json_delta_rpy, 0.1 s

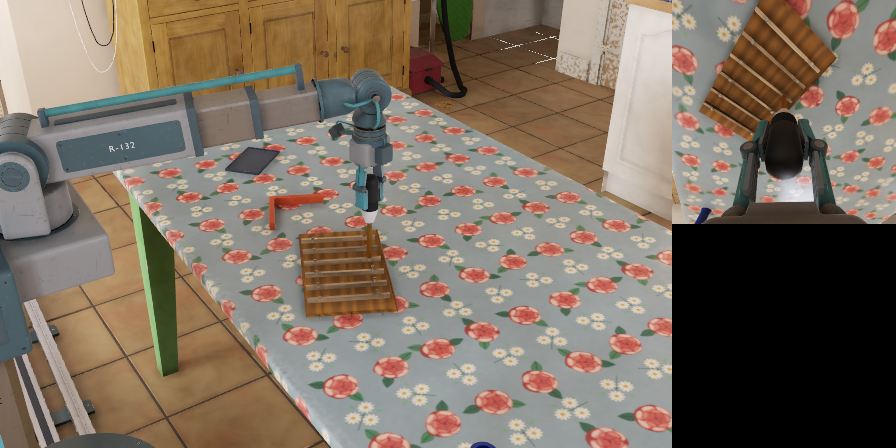R 659 -199 162, 0 0 -100, 96 27 0, 36. Base. Camera -124 -1386 914, 44 75 -50, 86 -52 -2

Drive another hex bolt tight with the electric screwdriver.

{"arm": {"grip": 0.21}}
